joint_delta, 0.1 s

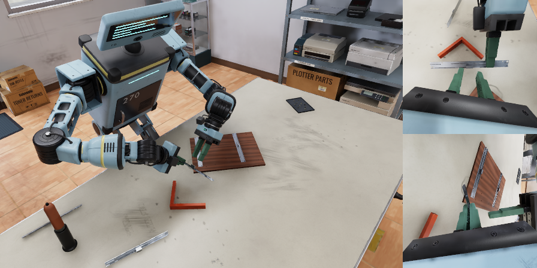R joints 111 51 -94 101 118 -48 -145, 516 -128 89, 0 71 -70, 1 70 71, 3. L joints 89 5 -49 76 73 -80 128, 570 -85 118, -1 -67 -75, -97 20 -16, 30. Torso joints 357. Base. Camera 1196 -687 851, -57 57 -59, 73 68 -5

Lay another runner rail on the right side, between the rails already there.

R500500500500500500500497 L479491517496493514598500
